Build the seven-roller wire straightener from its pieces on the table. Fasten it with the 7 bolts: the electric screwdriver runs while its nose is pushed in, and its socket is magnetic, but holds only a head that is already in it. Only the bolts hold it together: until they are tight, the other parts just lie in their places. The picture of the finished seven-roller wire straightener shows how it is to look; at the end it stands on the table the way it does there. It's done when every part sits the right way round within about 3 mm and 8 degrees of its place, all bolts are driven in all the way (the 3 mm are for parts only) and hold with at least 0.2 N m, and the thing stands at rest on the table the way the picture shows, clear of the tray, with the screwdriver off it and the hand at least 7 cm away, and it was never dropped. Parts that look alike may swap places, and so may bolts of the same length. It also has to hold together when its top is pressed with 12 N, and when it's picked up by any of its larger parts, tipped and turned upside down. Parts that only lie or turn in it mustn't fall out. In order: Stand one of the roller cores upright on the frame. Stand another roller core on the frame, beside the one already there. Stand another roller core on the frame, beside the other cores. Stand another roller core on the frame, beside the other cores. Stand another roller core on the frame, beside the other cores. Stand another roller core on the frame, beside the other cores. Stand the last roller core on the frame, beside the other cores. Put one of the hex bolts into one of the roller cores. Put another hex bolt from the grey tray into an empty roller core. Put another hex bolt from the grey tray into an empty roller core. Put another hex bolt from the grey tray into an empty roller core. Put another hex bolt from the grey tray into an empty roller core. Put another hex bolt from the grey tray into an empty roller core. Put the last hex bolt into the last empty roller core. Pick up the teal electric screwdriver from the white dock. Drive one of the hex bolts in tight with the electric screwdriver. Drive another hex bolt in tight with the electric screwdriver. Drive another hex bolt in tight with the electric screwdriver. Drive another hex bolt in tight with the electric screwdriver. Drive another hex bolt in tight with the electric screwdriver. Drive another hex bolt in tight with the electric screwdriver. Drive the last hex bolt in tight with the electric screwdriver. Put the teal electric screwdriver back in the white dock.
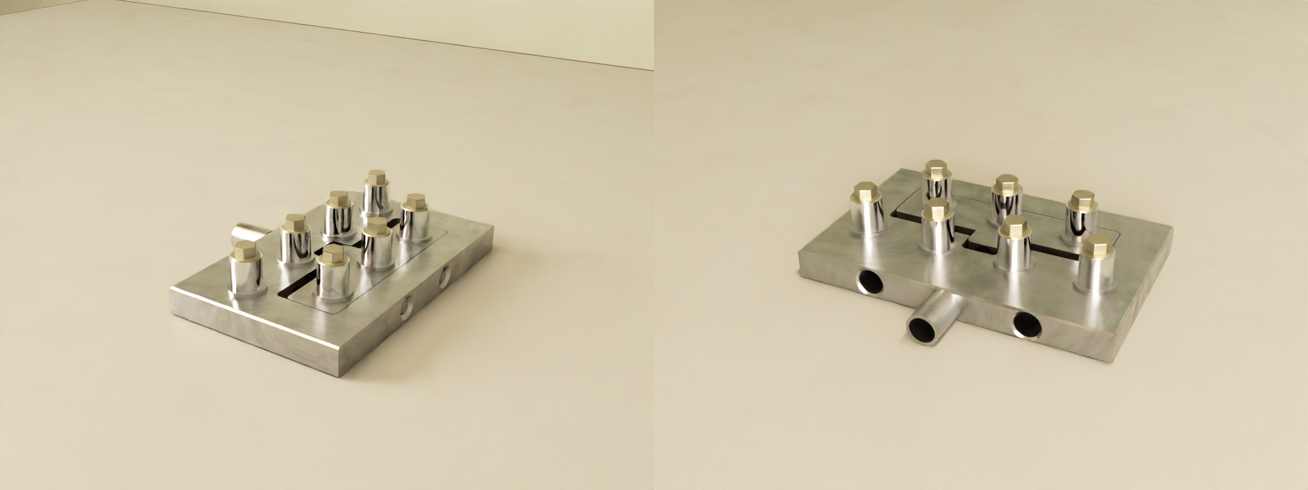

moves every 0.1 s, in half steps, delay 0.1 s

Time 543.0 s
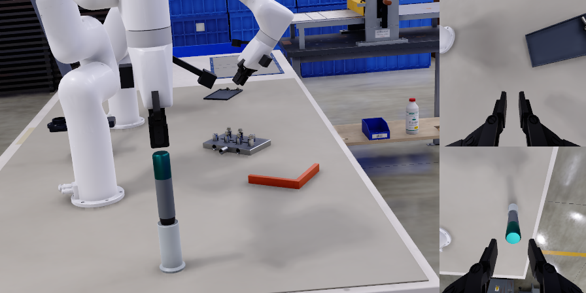C518 R467589535500600500512500401050e409511624 L507631842439579510549527583020e459529799

L496504609533482507500
L493506616535482506500
L495508612534482504500
L497510607534484504500
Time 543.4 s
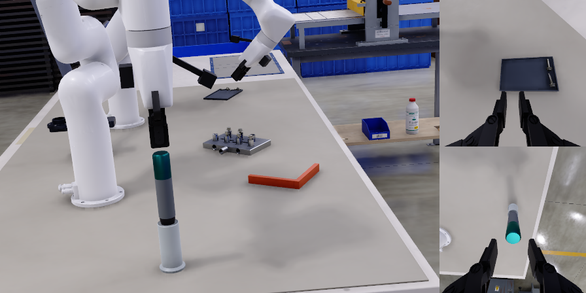C518 R467589535500600500512500401050e409511624 L506632866434573520536507593020e467537802

L496518598531486503500
L497526579526490502500
L498526551519492501500
L502526524
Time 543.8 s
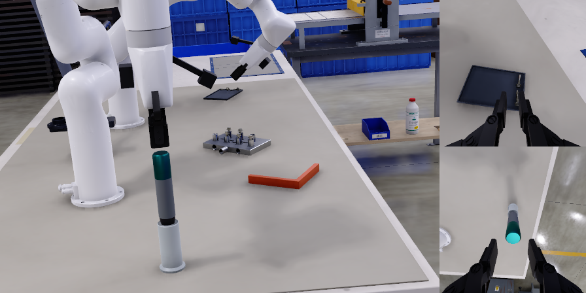C518 R467589535500600500512500401050e409511624 L505635882431567527528491596020e472545806

L501516506
hold
hold
hold
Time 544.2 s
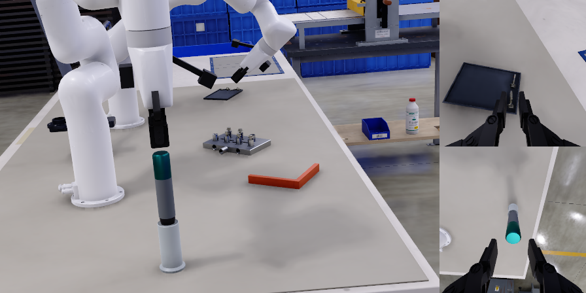C518 R467589535500600500512500401050e409511624 L505638884431567527527489596020e474548807

hold
L502500499
hold
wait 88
L500508500502502499500
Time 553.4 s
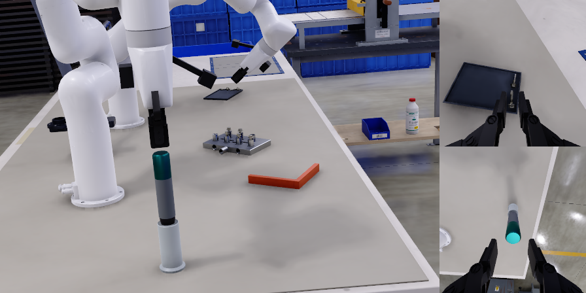C518 R467589535500600500512500401050e409511624 L505638884431567528527489596020e474548807

L498520501
L498530501500504500500
L498530501
L500524500
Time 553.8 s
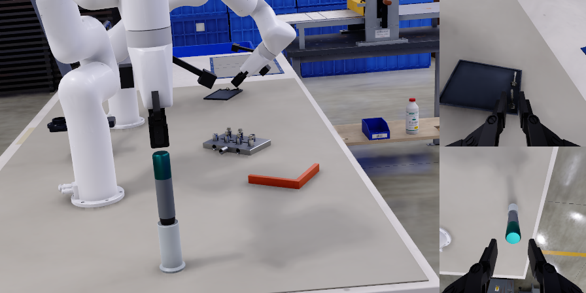C518 R467589535500600500512500401050e409511624 L505643884431567529529489595020e475550807

L500518500500502500480
L500510500
hold
L500500500
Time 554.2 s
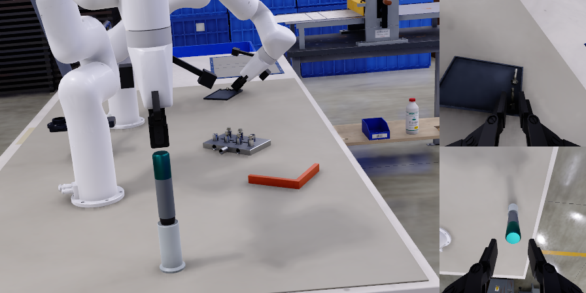C518 R467589535500600500512500401050e409511624 L505646884432567530530489595020e476551807

hold
hold
hold
hold
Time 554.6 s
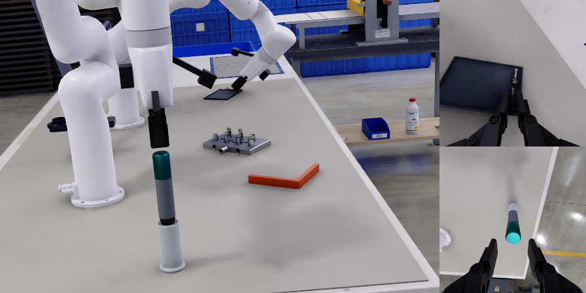C518 R467589535500600500512500401050e409511624 L505646884432567530530489595014e476551807

hold
hold
hold
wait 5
Le508510482
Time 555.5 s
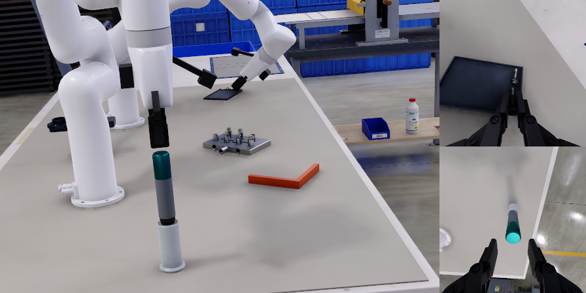C518 R467589535500600500512500401050e409511624 L505646884432567530530489595013e476551807

hold
hold
hold
hold
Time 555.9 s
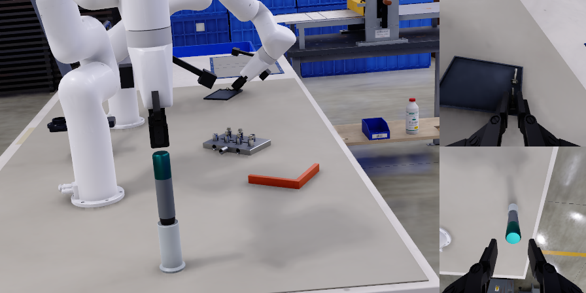C518 R467589535500600500512500401050e409511624 L505646884432567530530489595013e477552804

hold
L500494500
L500484500
L502464499
L502442495
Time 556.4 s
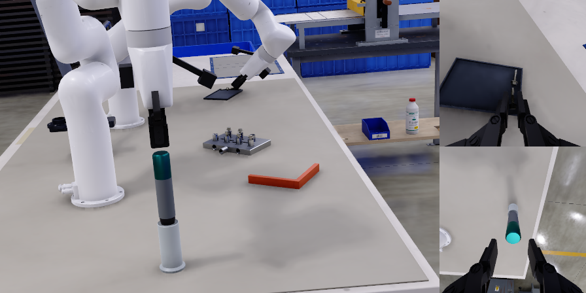C518 R467589535500600500512500401050e409511624 L505642884432567530530489595013e476550804

L504430477493502499500
L504434445481508499500
L504450416471512497500
L507468396468516495500
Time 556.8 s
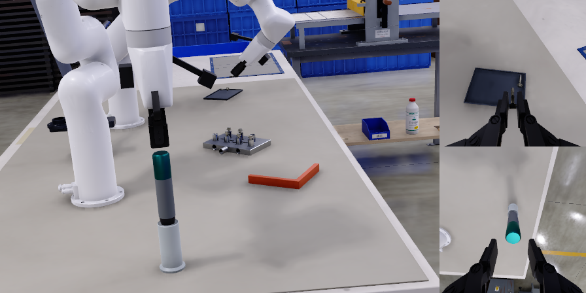C518 R467589535500600500512500401050e409511624 L506629873434571526535499594013e469539800

L503480393466516496500
L504492391466516496500
L507494391467516493500
L509498390466518491500
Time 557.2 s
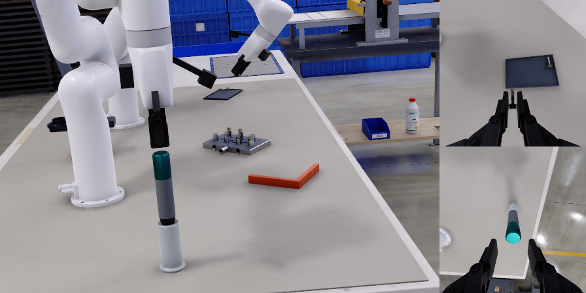C518 R467589535500600500512500401050e409511624 L506626851440578515547519586013e460529796

L506502394466518491500
L505502392466518491500
L507502391469518489500
L509502395469520489500
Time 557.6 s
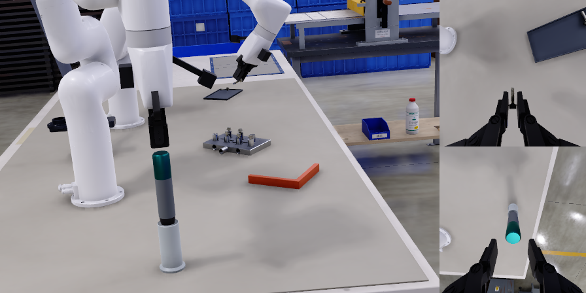C518 R467589535500600500512500401050e409511624 L508626828447584504560535572013e452523794

L506502394469520489500
L507500391468520488500
L509500390469520485500
L506502394471520484500
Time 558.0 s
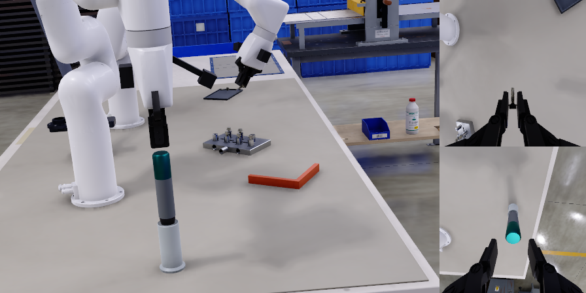C518 R467589535500600500512500401050e409511624 L509627805453588492573543553013e446520792

L507500391471522484500
L506500394472520486500
L507500396473520483500
L505500392472520481500
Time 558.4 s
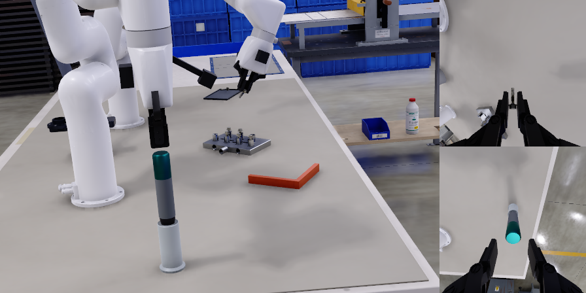C518 R467589535500600500512500401050e409511624 L510627782461590480585543531013e441517791

L504500395473520480500
L504498395473520480500
L507498391475522479500
L508498393475522479500
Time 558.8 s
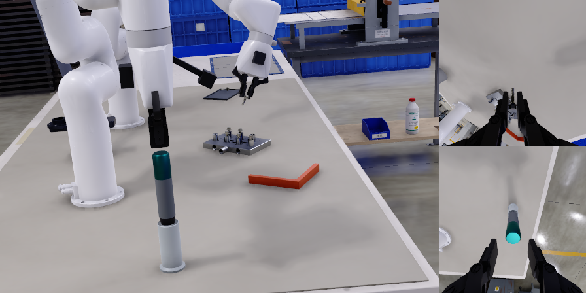C518 R467589535500600500512500401050e409511624 L510627762469590470592536512013e439516790

L506500394475520479500
L506502394476520477500
L504504395478520476500
L506504394478520476500
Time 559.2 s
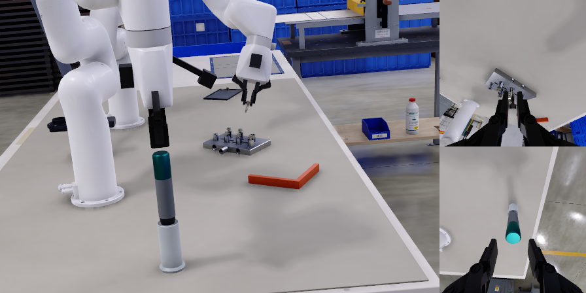C518 R467589535500600500512500401050e409511624 L511627737478588457597520490013e438516786

L507508396478518476500
L508514402480516477500
L505520426485512481500
L504522452491508487500
